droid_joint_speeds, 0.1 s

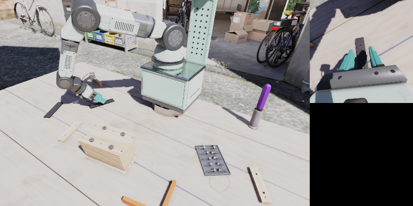R joints 33 69 -17 95 -1 60 -23, 197 -322 36, -66 26 -71, 37 93 0, 44. Camera 817 419 596, -72 -45 -53, -55 84 2

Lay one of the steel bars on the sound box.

[0.02, 0.07, 0.01, -0.06, 0.00, -0.01, 0.00, 0.53]
